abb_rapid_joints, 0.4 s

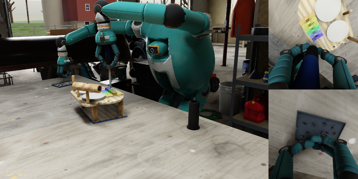R joints 72 89 -66 77 -82 72 159, 495 -535 41, 0 0 -100, 90 45 0, 0, tips 0 -5 128, 12 3 129, -12 4 130. L joints 112 47 -69 83 -82 101 16, 534 93 212, -6 3 -100, 70 -72 -7, 17, tips 0 17 145, 12 -17 146, -12 -16 147. Torso joints 418. Base. Camera 1105 1008 383, -59 -76 -26, -79 62 -3
T_ROB_R: MoveAbsJ [71.9,88.8,-65.8,76.6,-81.7,72.3,158.7], vmax, fine, tool0;
T_ROB_R: g_MoveTo 0.0;
T_ROB_R: Set_thumb [0.0,-5.5,128.3];
T_ROB_R: Set_index [11.5,2.8,129.4];
T_ROB_R: Set_middle [-11.5,3.7,129.8];
T_ROB_L: MoveAbsJ [111.7,47.0,-69.1,83.3,-82.0,100.6,16.1], vmax, fine, tool0;
T_ROB_L: g_MoveTo 17.1;
T_ROB_L: Set_thumb [0.0,17.5,144.8];
T_ROB_L: Set_index [11.5,-17.1,145.8];
T_ROB_L: Set_middle [-11.5,-16.2,146.9];
Set_torso [417.6];
Set_base [0.0,0.0,0.0];

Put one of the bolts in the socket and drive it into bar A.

T_ROB_R: Set_thumb [0.0,-4.3,127.6];
T_ROB_R: Set_index [11.5,2.2,129.0];
T_ROB_R: Set_middle [-11.5,2.2,128.9];
T_ROB_L: MoveAbsJ [111.5,47.3,-69.1,84.2,-81.9,100.4,16.6], vmax, fine, tool0;
T_ROB_L: g_MoveTo 2.0;
T_ROB_L: Set_thumb [0.0,-6.6,133.7];
T_ROB_L: Set_index [11.5,10.9,130.8];
T_ROB_L: Set_middle [-11.5,2.2,139.5];
Set_base [0.0,0.2,0.0];
